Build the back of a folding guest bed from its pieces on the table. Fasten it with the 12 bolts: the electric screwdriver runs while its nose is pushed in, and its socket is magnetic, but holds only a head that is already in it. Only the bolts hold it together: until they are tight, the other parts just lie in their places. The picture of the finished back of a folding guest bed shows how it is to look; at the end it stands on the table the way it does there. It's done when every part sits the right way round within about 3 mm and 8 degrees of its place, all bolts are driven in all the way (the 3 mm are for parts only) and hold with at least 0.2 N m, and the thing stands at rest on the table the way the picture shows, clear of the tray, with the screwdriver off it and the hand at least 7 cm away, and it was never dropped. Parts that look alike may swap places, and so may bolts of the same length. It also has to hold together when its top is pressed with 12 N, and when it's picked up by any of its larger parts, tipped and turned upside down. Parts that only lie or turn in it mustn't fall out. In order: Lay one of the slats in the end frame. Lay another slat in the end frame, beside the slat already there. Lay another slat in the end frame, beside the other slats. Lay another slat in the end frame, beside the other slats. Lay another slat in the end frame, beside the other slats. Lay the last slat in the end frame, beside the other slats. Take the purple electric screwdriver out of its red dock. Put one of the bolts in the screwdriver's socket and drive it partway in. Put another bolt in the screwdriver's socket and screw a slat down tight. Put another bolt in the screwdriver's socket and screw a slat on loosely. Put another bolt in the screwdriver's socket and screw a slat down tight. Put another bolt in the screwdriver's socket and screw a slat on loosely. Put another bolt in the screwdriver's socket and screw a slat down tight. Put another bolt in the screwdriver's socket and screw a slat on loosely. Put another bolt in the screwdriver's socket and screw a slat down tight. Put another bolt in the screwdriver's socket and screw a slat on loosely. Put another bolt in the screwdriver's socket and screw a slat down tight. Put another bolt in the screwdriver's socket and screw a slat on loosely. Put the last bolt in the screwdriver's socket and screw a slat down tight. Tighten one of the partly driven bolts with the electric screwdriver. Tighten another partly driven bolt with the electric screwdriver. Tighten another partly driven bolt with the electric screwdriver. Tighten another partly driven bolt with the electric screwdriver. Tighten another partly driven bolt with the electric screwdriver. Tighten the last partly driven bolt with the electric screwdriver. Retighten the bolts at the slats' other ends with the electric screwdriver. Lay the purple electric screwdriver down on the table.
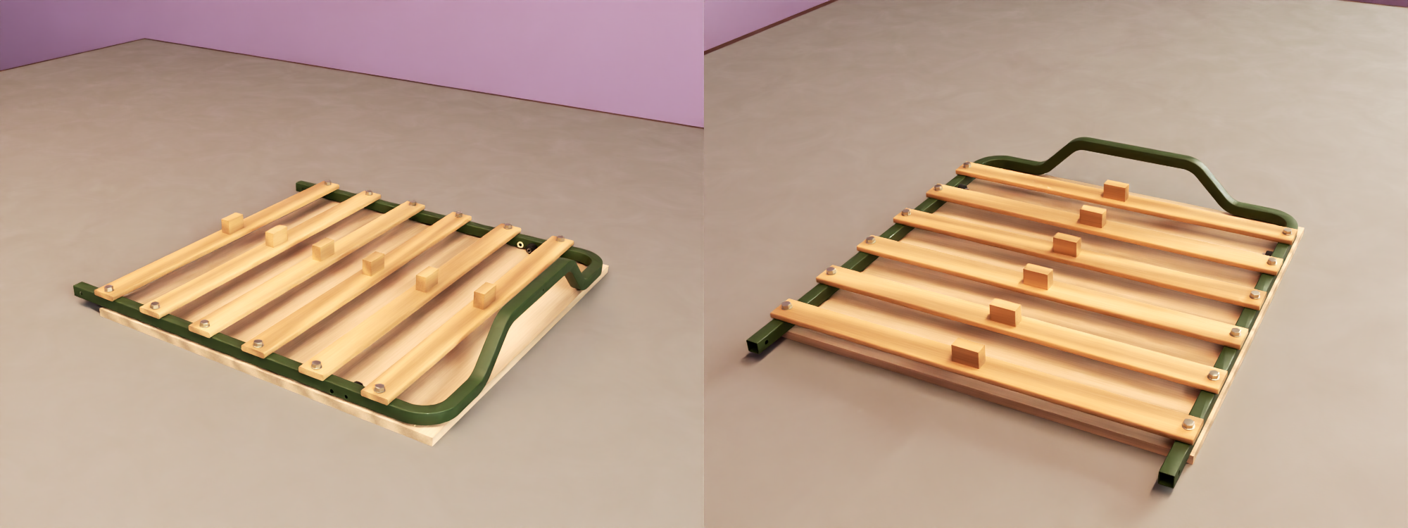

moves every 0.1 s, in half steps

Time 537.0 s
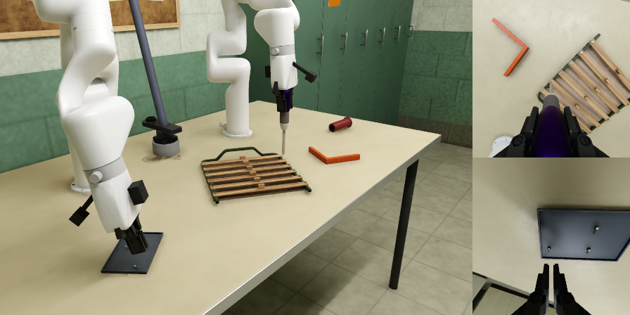C522 R447616418525597494509504600006e407494501 L537578554508600495446500416035e503490656

R505518486501526502500
R507514492498512501500
R504510499
hold
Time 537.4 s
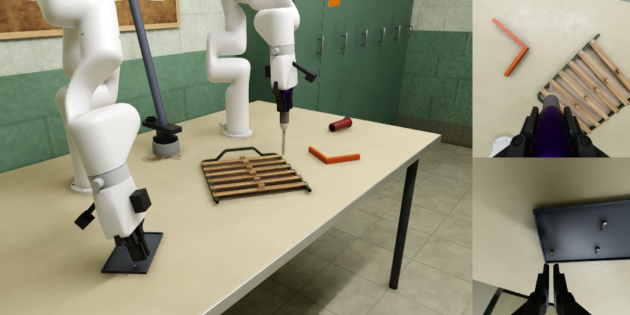C522 R448619417524597492517504598006e410496499 L537578554508600495446500416035e503490656

hold
hold
hold
hold
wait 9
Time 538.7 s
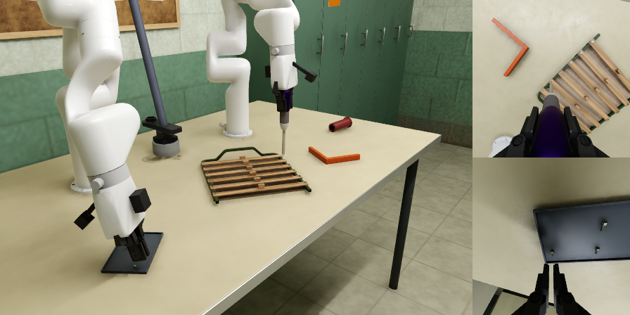C522 R448619417524597492517504598006e410496499 L537578554508600495446500416035e503490656

hold
hold
hold
hold
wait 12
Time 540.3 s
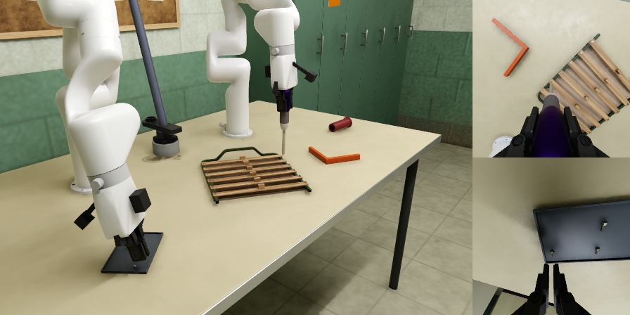C522 R448619417524597492517504598006e410496499 L537578554508600495446500416035e503490656

hold
hold
hold
hold
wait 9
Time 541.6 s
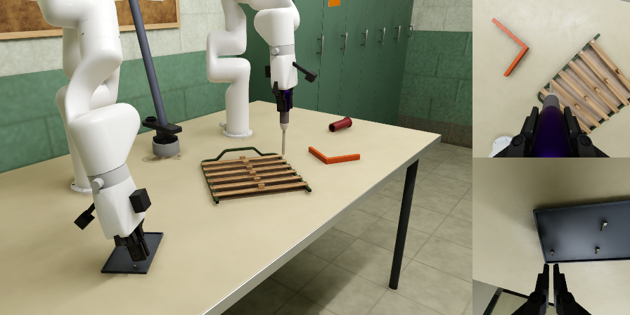C522 R448619417524597492517504598006e410496499 L537578554508600495446500416035e503490656

hold
hold
hold
hold
hold
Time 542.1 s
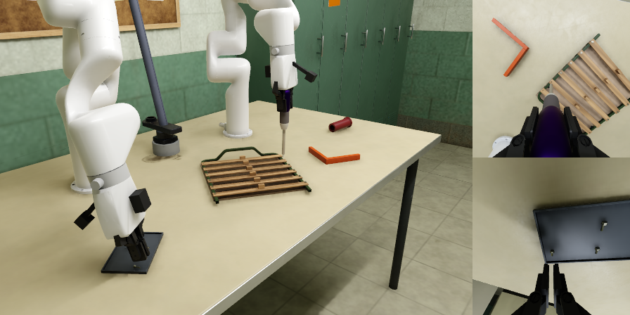C522 R448619417524597492517504598006e410496499 L537578554508600495446500416035e503490656

hold
hold
hold
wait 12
L503502498
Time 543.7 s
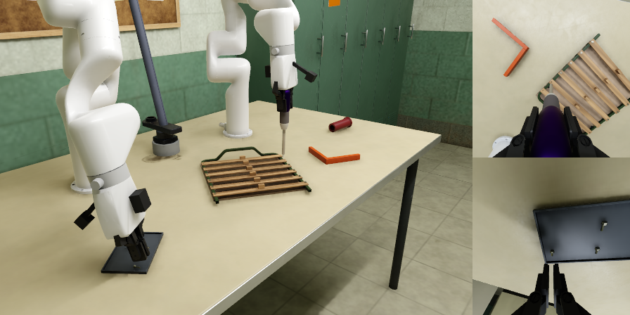C522 R448619417524597492517504598006e410496499 L537578554508600495446500416035e503490656

L505504496
L505506496
L505504496
L502506499
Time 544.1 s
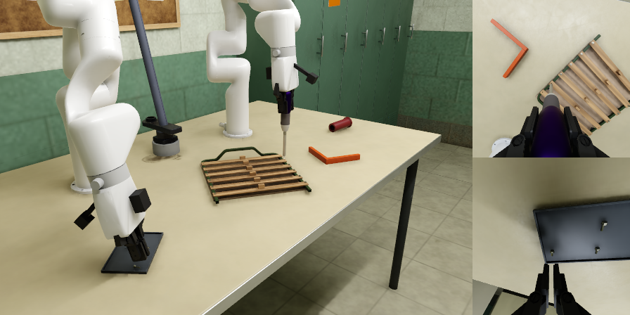C522 R448619417524597492517504598006e410496499 L538580554508600495446500416035e503489654

L500504500
L500502500
L500500500
L500500500
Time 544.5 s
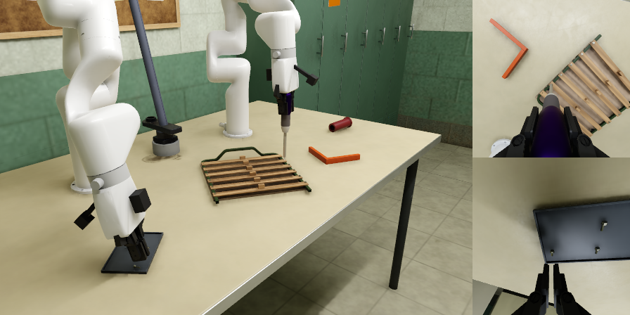C522 R448619417524597492517504598006e410496499 L538581553508600495446500416035e503489654

hold
hold
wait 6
L500500500
L499502498
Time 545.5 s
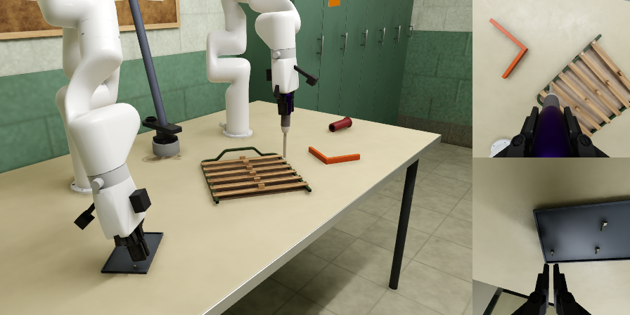C522 R448619417524597492517504598006e410496499 L538581553508600495446500416035e503489654

hold
L500502500
L500500500
L500500500
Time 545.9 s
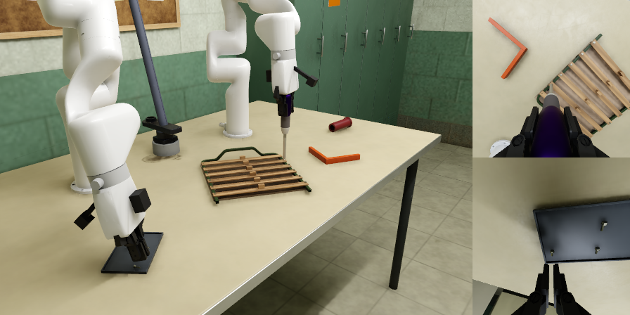C522 R448619417524597492517504598006e410496499 L538582553508600495446500416035e503489653

L502500499
hold
hold
L500498503
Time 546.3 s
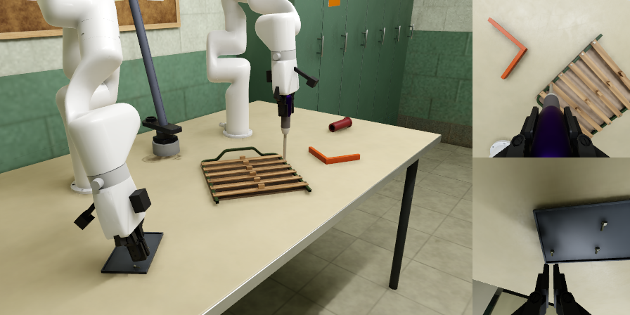C522 R448619417524597492517504598006e410496499 L538582553508600495446500416035e503489653

hold
L498498501
L497498500
L498500497
